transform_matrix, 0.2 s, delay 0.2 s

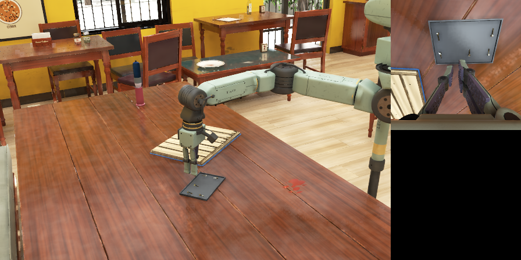R 787 -272 49, 4 -4 -100, 79 62 1, 11. Base. Camera 1226 836 690, -35 -85 -39, -92 40 -5
matrix: -0.614 0.788 0.040 0.787 0.787 0.615 -0.042 -0.272 -0.058 0.005 -0.998 0.049; gripper: 0.011
base: 0.000 0.000 0.000

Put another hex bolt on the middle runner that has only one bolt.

matrix: -0.618 0.785 0.038 0.809 0.784 0.619 -0.044 -0.249 -0.058 0.003 -0.998 0.041; gripper: 0.012
